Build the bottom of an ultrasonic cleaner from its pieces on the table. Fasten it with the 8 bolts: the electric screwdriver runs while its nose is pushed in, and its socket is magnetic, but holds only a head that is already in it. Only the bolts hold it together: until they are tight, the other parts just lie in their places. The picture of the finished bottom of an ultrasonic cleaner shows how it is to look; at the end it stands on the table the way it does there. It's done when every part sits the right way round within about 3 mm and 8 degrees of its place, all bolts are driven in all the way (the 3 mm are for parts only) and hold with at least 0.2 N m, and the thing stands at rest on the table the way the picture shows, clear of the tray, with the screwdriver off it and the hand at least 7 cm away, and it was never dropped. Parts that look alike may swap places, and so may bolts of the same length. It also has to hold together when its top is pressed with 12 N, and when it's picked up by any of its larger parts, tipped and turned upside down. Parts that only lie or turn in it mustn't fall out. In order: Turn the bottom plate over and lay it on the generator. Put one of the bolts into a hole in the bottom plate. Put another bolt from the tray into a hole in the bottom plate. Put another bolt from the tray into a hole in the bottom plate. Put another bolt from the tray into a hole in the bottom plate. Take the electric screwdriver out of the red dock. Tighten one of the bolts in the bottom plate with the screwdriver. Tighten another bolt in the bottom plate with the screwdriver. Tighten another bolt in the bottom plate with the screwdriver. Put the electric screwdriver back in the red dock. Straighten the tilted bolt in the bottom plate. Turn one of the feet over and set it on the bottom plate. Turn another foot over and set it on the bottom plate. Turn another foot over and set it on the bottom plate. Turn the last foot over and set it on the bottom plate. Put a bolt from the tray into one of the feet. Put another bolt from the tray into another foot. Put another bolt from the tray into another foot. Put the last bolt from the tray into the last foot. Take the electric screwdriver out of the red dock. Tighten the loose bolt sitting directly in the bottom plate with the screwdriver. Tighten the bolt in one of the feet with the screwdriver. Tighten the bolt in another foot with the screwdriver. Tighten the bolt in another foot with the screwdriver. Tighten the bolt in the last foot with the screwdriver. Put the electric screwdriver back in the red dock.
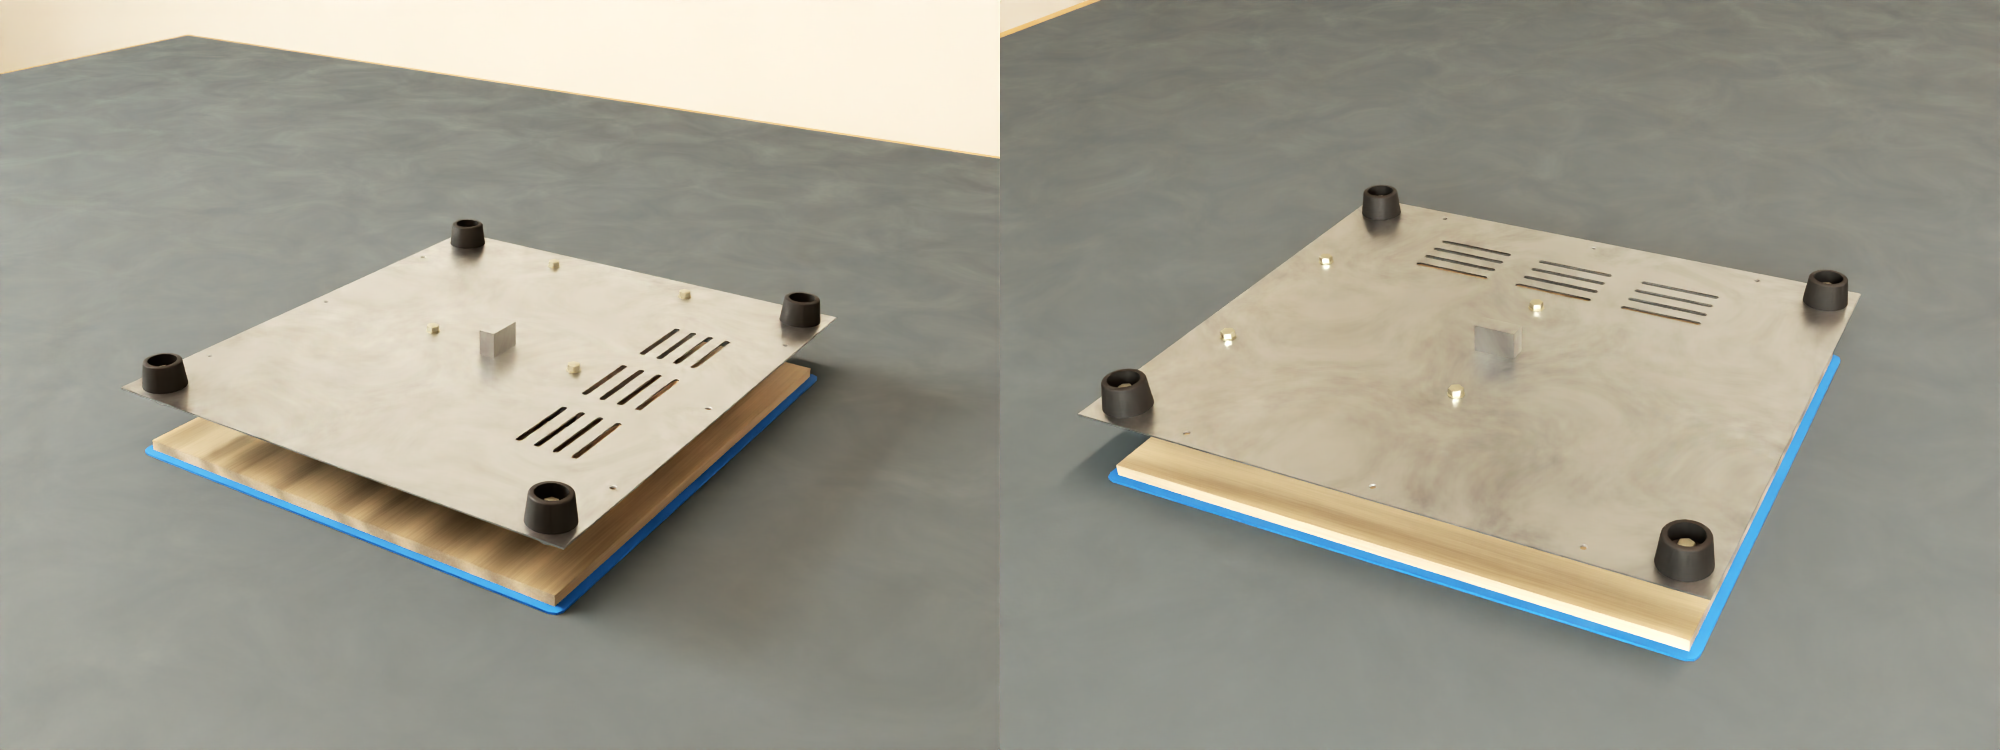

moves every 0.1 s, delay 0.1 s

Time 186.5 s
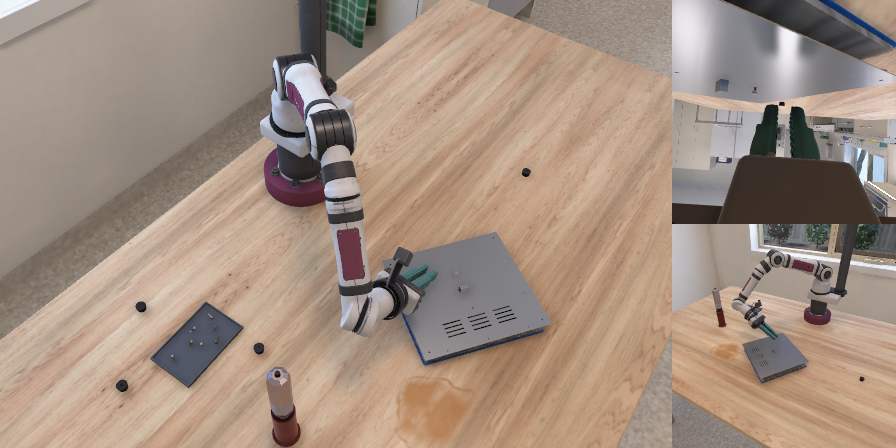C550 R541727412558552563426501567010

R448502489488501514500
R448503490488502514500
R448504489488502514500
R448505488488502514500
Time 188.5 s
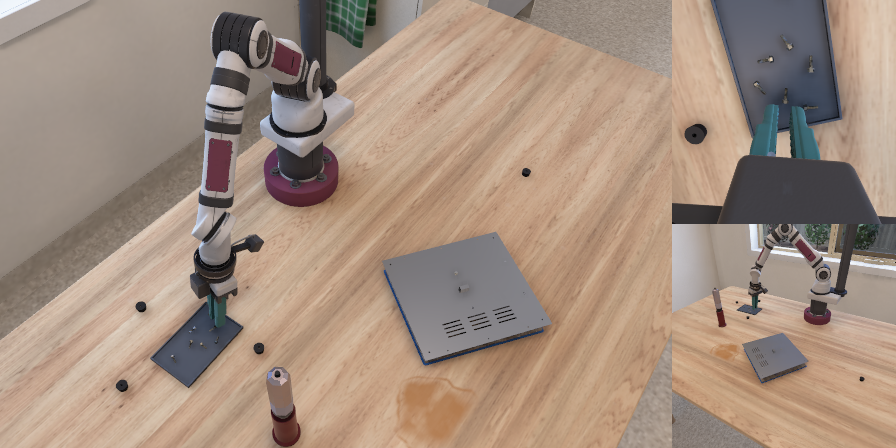C550 R445737394490599489439502579010

hold
hold
hold
hold
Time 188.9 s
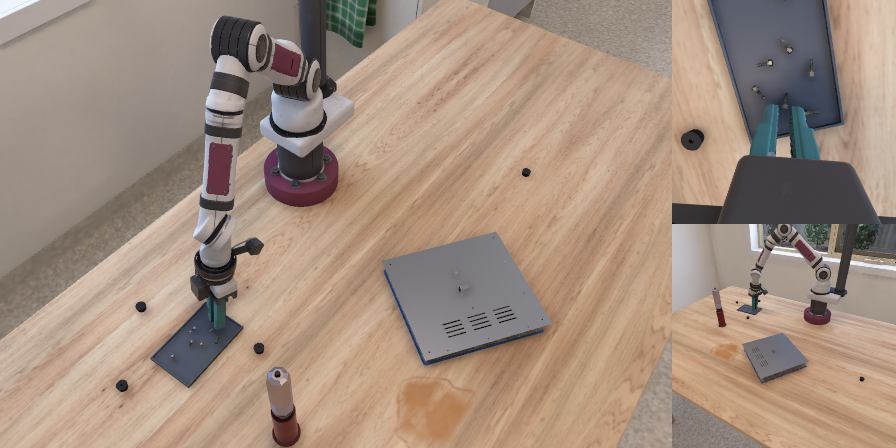C550 R445738394489599488439503579010

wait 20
R500501500
R500505501
R500508501
R500509501
R500507500
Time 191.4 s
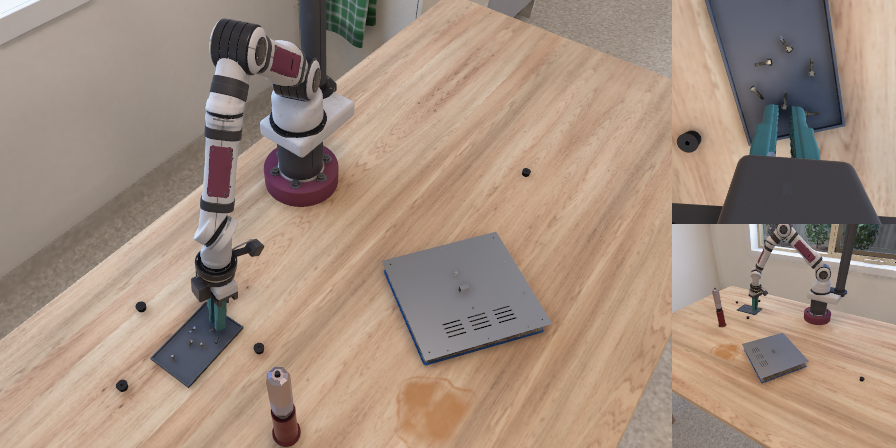C550 R445740394489599488439503579010

hold
R500501500
R500501500500500500490
hold
hold
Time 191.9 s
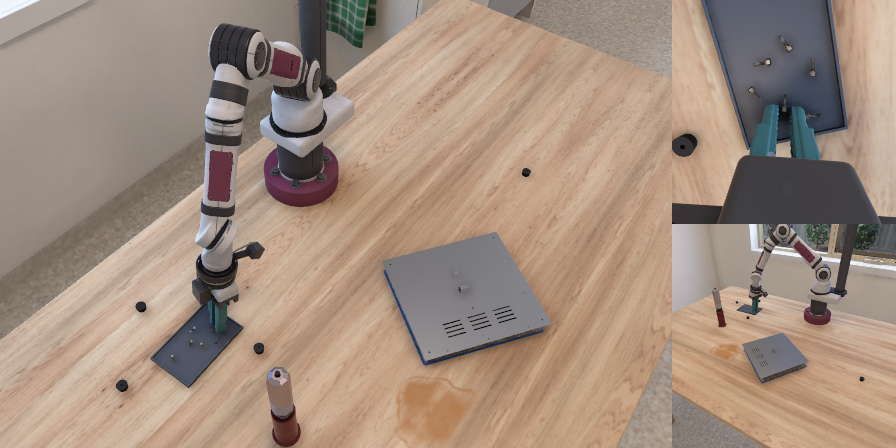C550 R445741394489599488439503579010

hold
hold
hold
hold
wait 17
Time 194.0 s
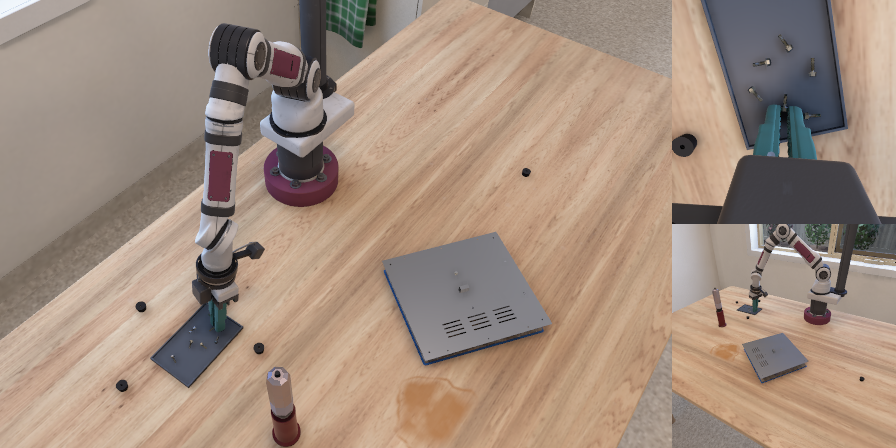C550 R445741394489599488439503579006

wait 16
R502496501501500499500
R506489501502500498500
R517486502504502496500
R533487503507504492500
R545489504509504487500
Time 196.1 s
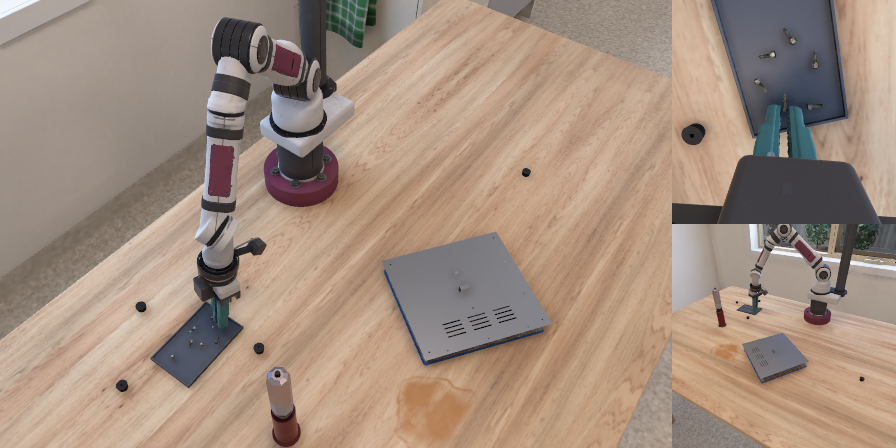C550 R448738394492599491440502580006

R551489503509504484500
R554490503508503483500
R555491503508503483500
R556491502509503483500
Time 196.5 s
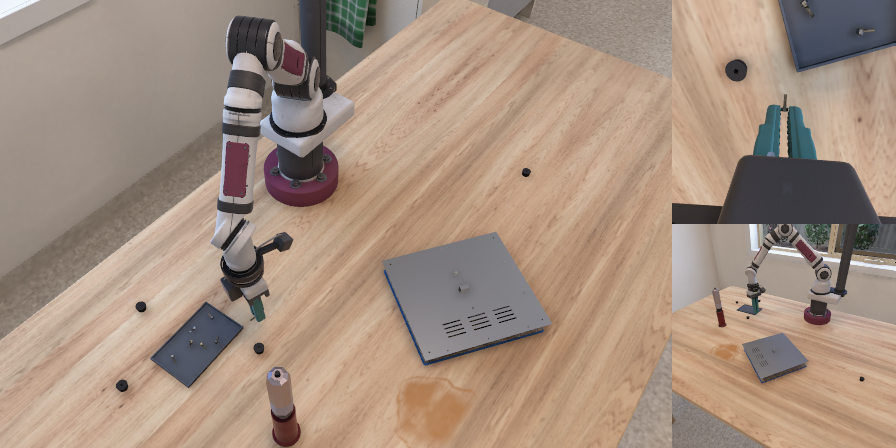C550 R467733395510599503445503583006

R556490503509503482500
R556490504509503482500
R556490504509504482500
R556491504509504482500
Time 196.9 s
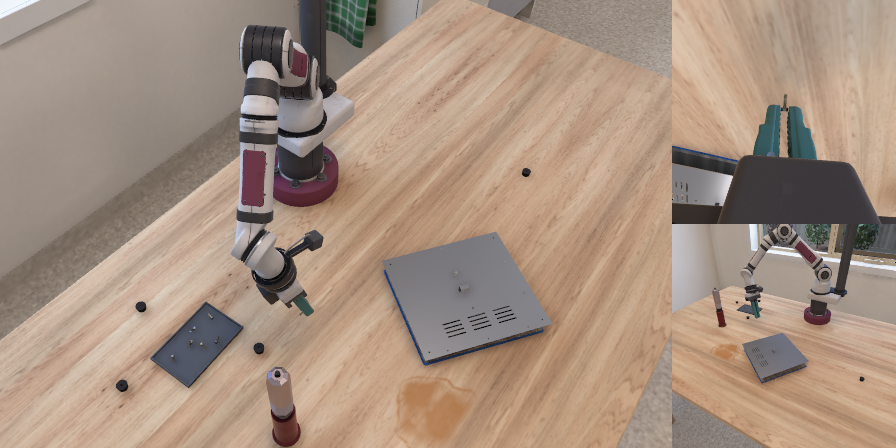C550 R489729396532594514449505586006

R556491503509503482500
R556491503508503482500
R556492502508503483500
R556493502509503483500
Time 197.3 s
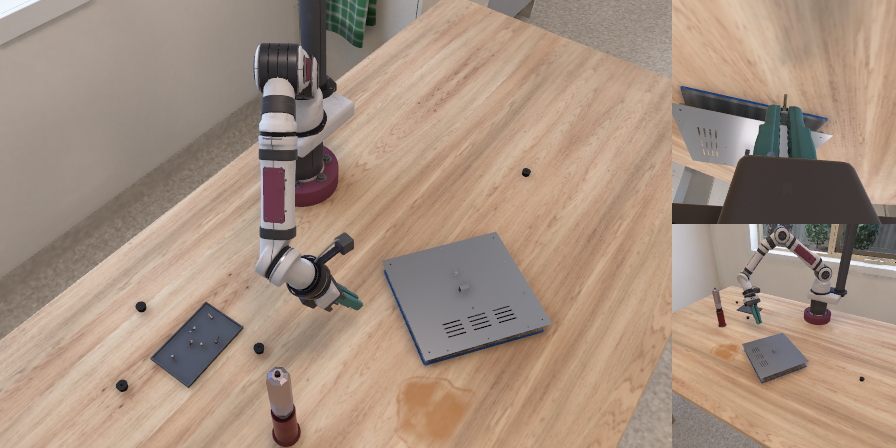C550 R512726397553581523454506589006

R556494501509504483500
R556495501509504483500
R555497501509504483500
R554499502509504483500
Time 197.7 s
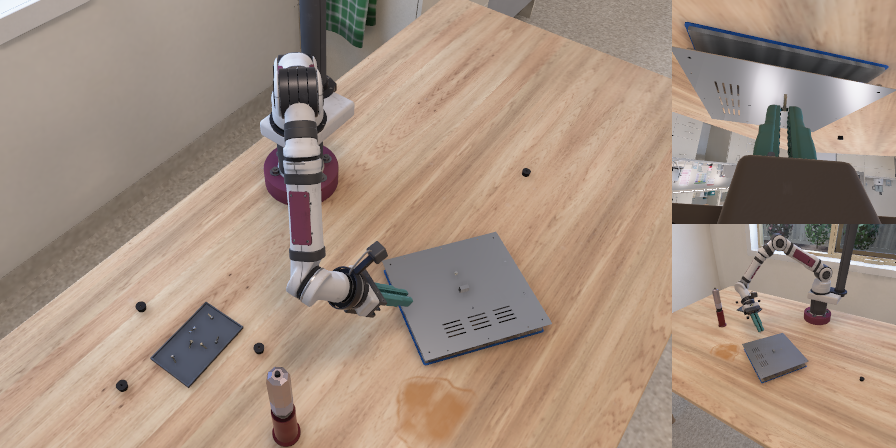C550 R534724397571564530458504591006

R555500502508504483500
R552503502508504484500
R545507503507504486500
R531511503505503490500
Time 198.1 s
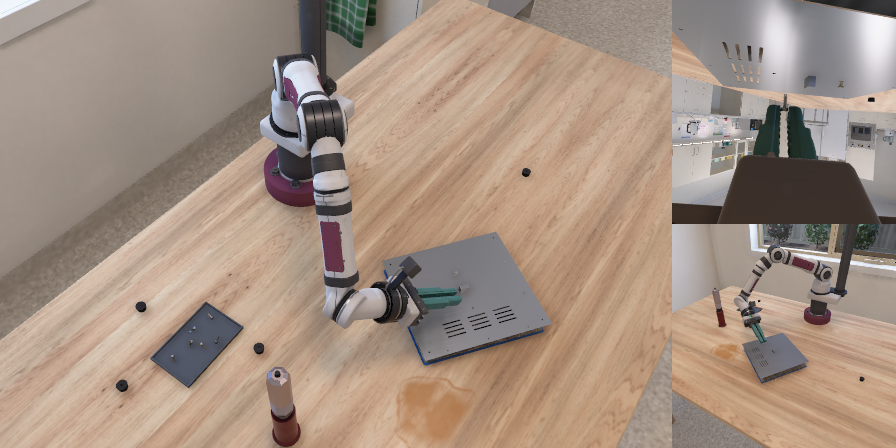C550 R556724398584543533463502593006

R516514501503502495500
R505513500
hold
hold
